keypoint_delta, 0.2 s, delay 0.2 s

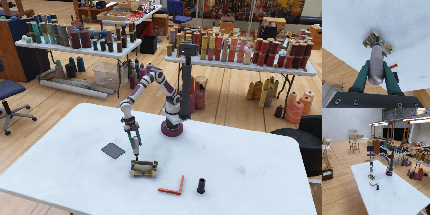R -148 971 1072, 24 91 -33, 82 0 58, 36. Camera 1174, 0 55 84, 100 0 0

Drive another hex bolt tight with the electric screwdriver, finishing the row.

R495500499531500522472499480
